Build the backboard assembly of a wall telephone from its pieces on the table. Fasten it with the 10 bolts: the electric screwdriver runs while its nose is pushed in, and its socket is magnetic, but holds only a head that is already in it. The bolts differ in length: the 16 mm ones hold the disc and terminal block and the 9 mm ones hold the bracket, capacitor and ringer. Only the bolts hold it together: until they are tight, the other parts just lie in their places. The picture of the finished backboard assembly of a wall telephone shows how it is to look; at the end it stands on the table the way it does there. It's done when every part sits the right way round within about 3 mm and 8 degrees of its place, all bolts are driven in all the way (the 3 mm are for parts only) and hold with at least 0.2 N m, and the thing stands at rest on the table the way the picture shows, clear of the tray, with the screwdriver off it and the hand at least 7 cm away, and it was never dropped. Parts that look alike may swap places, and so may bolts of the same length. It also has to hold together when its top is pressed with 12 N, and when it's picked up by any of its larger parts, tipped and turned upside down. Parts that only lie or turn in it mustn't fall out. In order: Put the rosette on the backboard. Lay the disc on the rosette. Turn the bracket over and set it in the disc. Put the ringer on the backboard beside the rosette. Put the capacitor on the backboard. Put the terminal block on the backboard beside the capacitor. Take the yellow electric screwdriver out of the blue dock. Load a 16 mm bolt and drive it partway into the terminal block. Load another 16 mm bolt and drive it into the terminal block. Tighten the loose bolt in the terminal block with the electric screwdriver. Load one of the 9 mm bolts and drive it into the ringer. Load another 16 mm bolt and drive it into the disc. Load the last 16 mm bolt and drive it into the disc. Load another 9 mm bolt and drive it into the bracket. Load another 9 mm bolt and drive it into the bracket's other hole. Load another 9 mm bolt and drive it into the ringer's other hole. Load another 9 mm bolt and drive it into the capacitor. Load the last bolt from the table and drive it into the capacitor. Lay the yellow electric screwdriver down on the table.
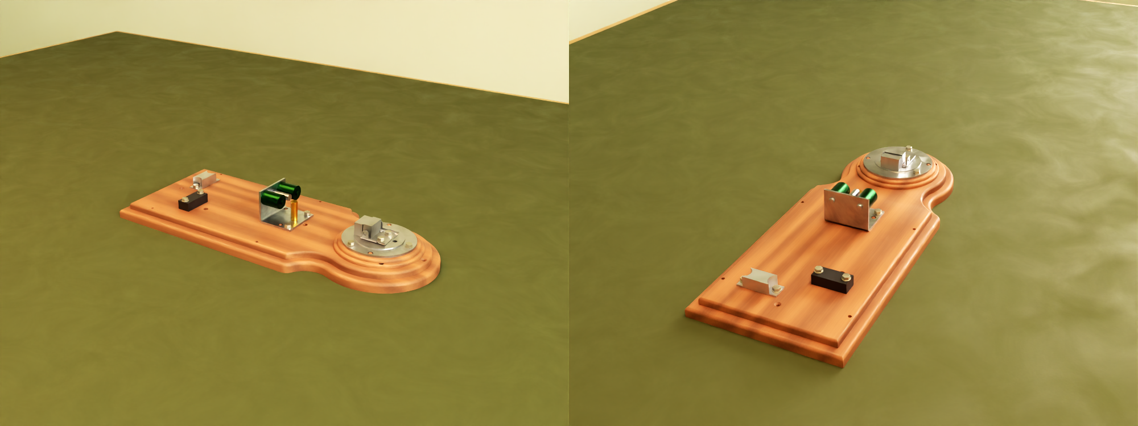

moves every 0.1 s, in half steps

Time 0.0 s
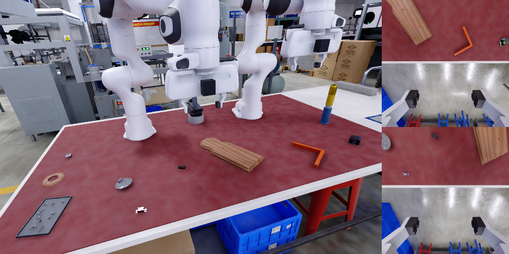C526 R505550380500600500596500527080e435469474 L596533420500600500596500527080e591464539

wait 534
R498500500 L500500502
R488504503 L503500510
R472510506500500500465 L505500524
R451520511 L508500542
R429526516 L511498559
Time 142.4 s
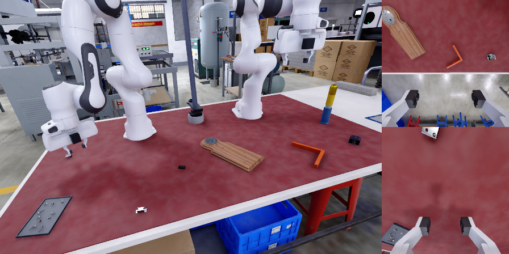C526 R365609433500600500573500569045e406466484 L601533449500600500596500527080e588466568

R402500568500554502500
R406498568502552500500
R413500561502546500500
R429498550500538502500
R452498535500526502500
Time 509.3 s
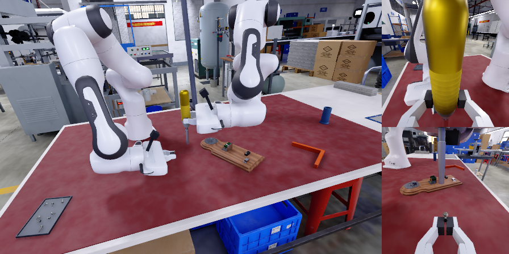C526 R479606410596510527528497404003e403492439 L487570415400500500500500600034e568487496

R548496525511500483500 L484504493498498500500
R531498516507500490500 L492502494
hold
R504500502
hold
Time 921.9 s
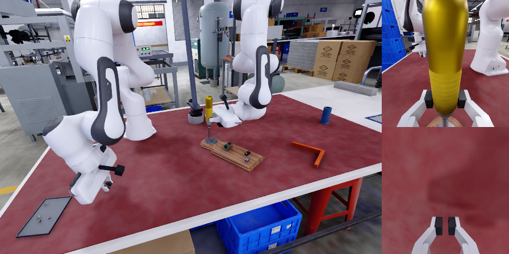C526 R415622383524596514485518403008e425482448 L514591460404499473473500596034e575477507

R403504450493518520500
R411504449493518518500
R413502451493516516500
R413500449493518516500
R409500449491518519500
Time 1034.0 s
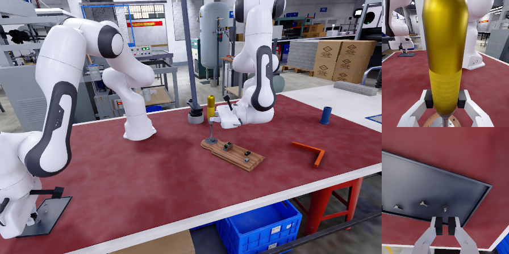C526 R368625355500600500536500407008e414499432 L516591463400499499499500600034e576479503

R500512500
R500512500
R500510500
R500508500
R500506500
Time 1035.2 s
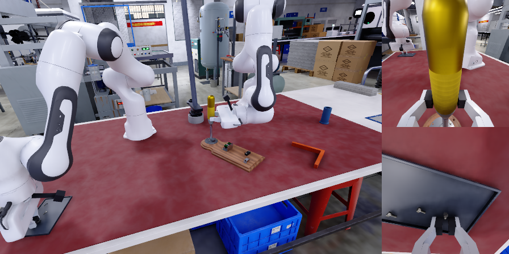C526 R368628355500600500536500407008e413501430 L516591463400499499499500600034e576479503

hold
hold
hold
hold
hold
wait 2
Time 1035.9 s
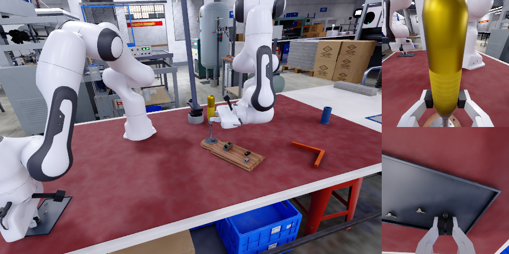C526 R368628355500600500536500407002e413501430 L516591463400499499499500600034e576479503

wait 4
R500500500500500500509
R498498500
R498492500
R500484500500500500509
R500476500
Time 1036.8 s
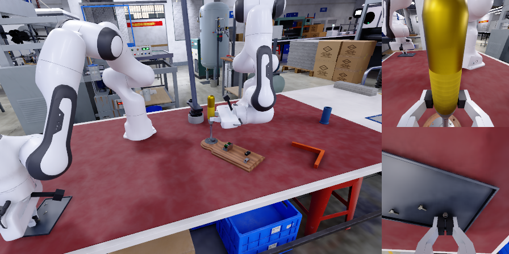C526 R368627355500600500536500407003e413500431 L516591463400499499499500600034e576479503

R500478500500500500509
R500482498
R502490498
hold
hold
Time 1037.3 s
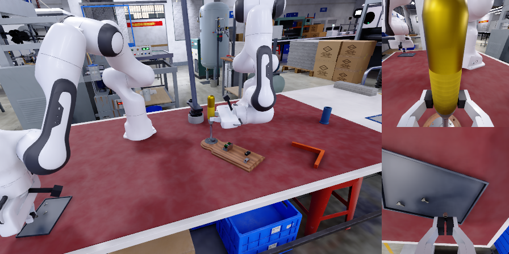C526 R368623355500600500536500407003e414498433 L516591463400499499499500600034e576479503

R500500500
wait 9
R504498502500500498500
R514496507502500494500
R531494516503502490500
R552494527505502482500
R568492534507502476500
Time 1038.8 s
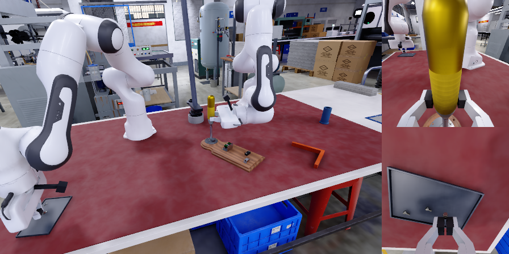C526 R372622357506600501536499407003e414495435 L516591463400499499499500600034e576479503

R580492539510502471500
R591490543510502467500
R593488547512502463500
R595486549512502461500 L500498500
R599488550512500461500
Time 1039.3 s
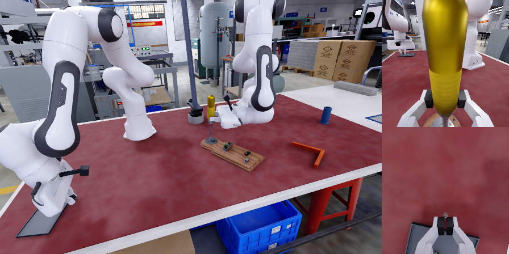C526 R395620368533594509533497406003e413488441 L516591463400499499499500600034e576479503

R599488548512500463500 L500494498
R595486547512502465500 L500486498
R591486545512502465500 L495474490
R589486545512502465500 L485464475
R593486547512502465500 L471458452
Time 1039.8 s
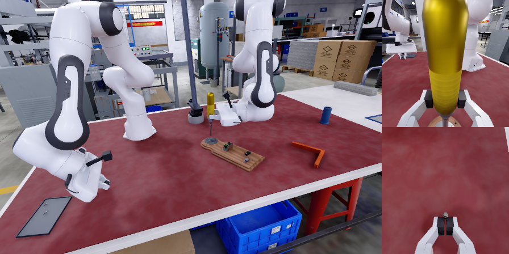C526 R422616382563576518531497405003e412484445 L515587461400499499499499600034e577476506

R595484547510502465500 L460458426
R599484548512500463500 L453462413
R599484550514500461500 L451468409
R597484550514500463500 L451470409
R591484549512502465500 L453470409
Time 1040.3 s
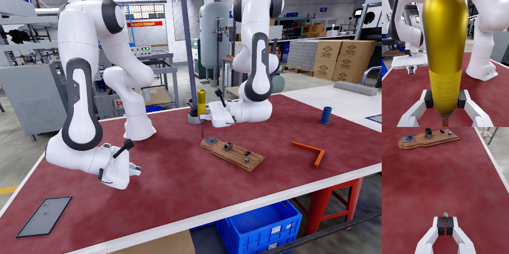C526 R448612395583551524529498404003e413484445 L503577439400499500500499600034e574479504

R589482547510502465500 L453472411
R587484545512500465500 L455474414
R591484543512500465500 L456478424
R595486547512500465500 L456484438
R593486547512502465500 L460492458e475520485
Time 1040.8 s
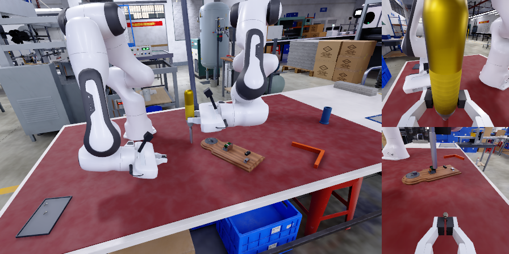C526 R472608407594521527528499404003e415487441 L491571418400499500500500600034e570485497

R585488541512502467500 L467498476
R566490532509500475500 L475502489
R543494522505500484500 L486502495
R521496511503500490500 L492502498
hold
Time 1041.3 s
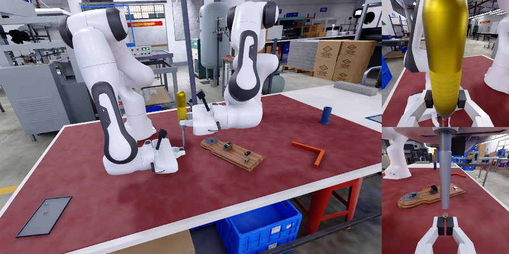C526 R487605414596501527527500404003e417492437 L485571414400499499499500600034e567488495

hold
R500500500
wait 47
L500500500
L500502502
L500506502
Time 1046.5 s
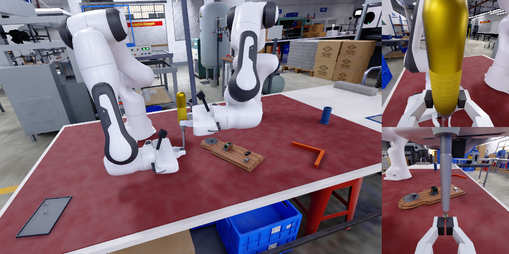C526 R487605414596500527527500404003e417493436 L485572414400499499499500600034e566488495

L500508502
L500508500
L500508500
L502510500
R500498500500500500509 L502508498
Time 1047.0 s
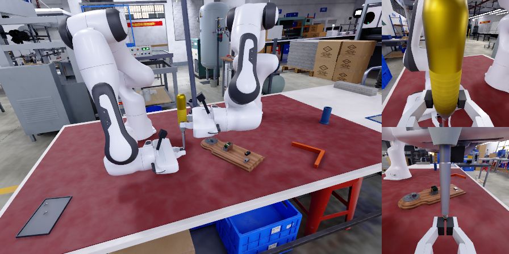C526 R487606414596500527527500404003e417493436 L485574414400498499499500600034e566489494

L502504500
L500498500
L500496500
L496492500
L494494500
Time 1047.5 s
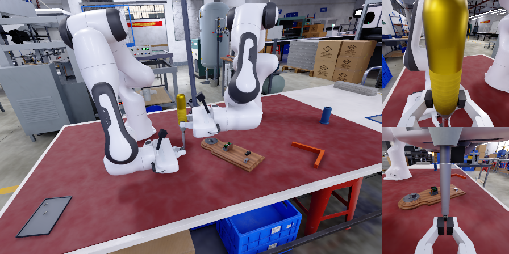C526 R487605414596500527527500404003e417492436 L485573414400499499499500600034e566489494

L494498498
L496504498
L498506500
L498506500
L498508500
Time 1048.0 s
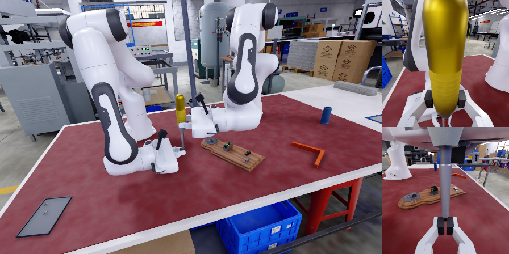C526 R487605414596500527527500404003e417493436 L484574414400499499499500600034e566489494

L500510500
L500510500
R502496500
hold
R502498500
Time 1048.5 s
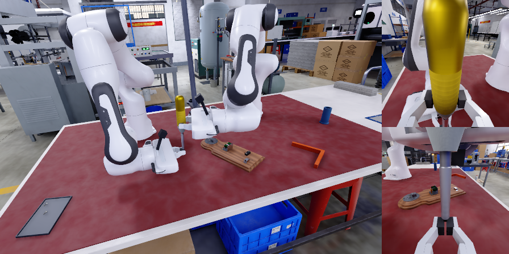C526 R487606414596500527527500404003e417493436 L484575414400499499499500600034e566490493

R502498500
R500496500 L502502500
R500496500 L500500500
L500500500
hold
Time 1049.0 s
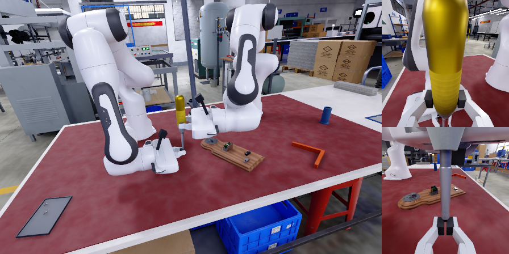C526 R487605414596500527527500404003e417493436 L484574414400499499499500600034e566490494

hold
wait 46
R500498500500500500514
R500498500500500500512
hold
hold
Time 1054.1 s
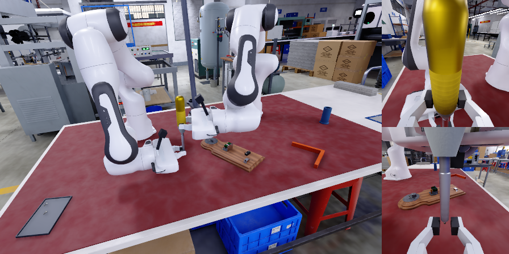C526 R487605414596500527527500404016e417492437 L484575414400499499499500600034e566490493

R500502500 L500496500
hold
hold
hold
L502496500
L508496502
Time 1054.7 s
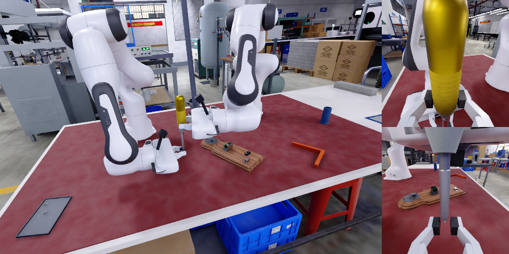C526 R487605414596500527527500404015e417492436 L484574414400499499499500600034e566490494

R502496502 L518494505
R510488507498500504500 L531492512
R521476515496500508497 L545494523
R533464524497500510509 L560504537
R544456534497500514500 L573514548
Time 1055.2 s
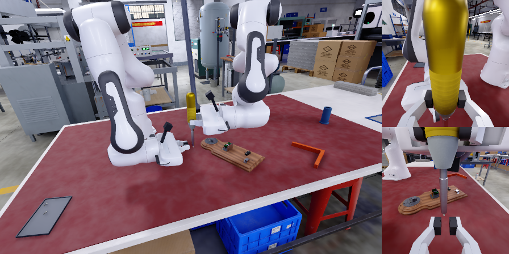C526 R492600418596506527527500404012e420487442 L496574420400499498498500600034e570485497

R557452543495500518497 L581520557
R563460546493500522500 L584522563
R565478550493500522497 L584524565e523484515
R563498550493500522500 L586524565
R559520551493500520497 L588526567
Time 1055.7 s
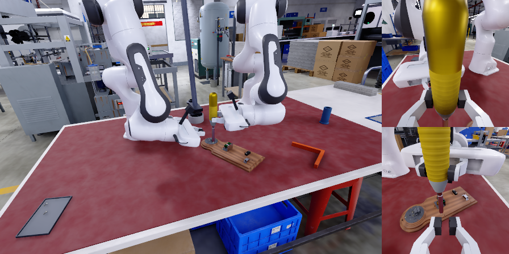C526 R508594431593526526527500404011e429474461 L518580437400499498498500600034e577480501

R557544551493500520500 L586528563
R557568551493500522500 L575532554
R557582549493500522504 L556534541
R550590541495500520500 L536536528
R538584532497500516500 L519534515
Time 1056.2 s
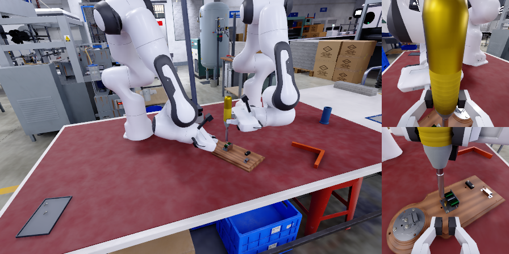C526 R522613443587544525527500404009e441481454 L533589448400499498498500600034e583480499

R525564521497500510500 L508528506
R513542511 L502520500
R504524504498502504500 L498510500
R502512500
R502502500500500500500
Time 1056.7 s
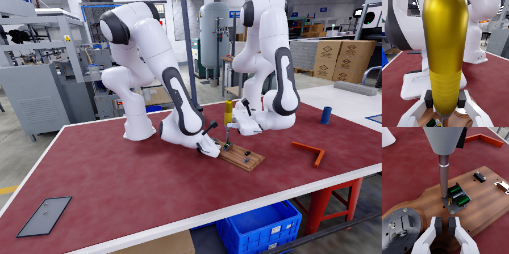C526 R525621445585547524527500404009e446488448 L534593448400499499499500600034e583483496

L500500500
hold
R500500500 L500500500
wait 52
L500500500
hold
L500502500
hold
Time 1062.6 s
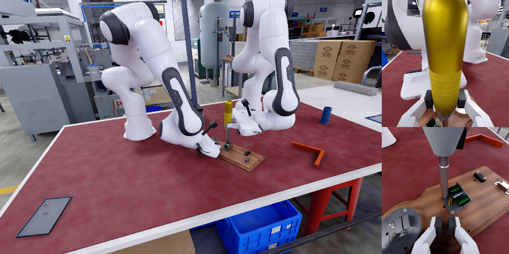C526 R525621445585547524527500404009e446488448 L534593448400499499499500600034e583483495

L500502500
hold
L500502500
L500502500
L500504500
